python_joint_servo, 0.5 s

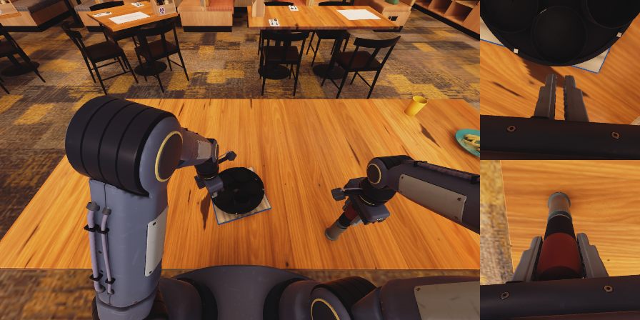R joints -12 -3 -26 128 -32 51 -96, 298 -332 172, 2 -6 -100, 99 16 1, 37. L joints -51 42 -43 111 12 41 -55, 410 96 110, 0 -1 -100, -87 -50 1, 8. Torso joints 479. Base. Head 0 50. Camera 49 -1 728, 64 0 -77, 0 -100 0
right.servo_j([-0.203, -0.044, -0.461, 2.227, -0.551, 0.896, -1.668])
right.gripper.move(0.037)
left.servo_j([-0.893, 0.733, -0.743, 1.939, 0.212, 0.723, -0.952])
left.gripper.move(0.008)
torso.move(0.479)
base.move(0.000, 0.000, 0.000)
head.move(0.001, 0.878)

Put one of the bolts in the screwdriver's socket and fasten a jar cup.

right.servo_j([-0.204, -0.045, -0.459, 2.227, -0.557, 0.899, -1.662])
right.gripper.move(0.001)
left.servo_j([-0.701, 0.614, -0.866, 2.016, 0.176, 0.680, -1.043])
left.gripper.move(0.009)
